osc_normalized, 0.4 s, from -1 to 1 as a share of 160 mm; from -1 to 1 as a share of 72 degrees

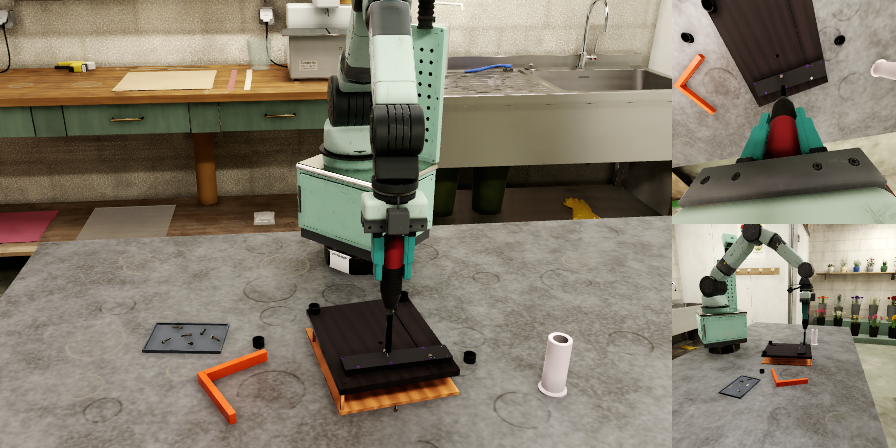R 387 341 237, 2 2 -100, -69 73 0, 34. Camera 1141 841 712, -71 -58 -40, -63 78 0

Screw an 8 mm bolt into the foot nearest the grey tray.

[-0.116, -0.443, 0.037, 0.001, -0.001, -0.003, 1.00]
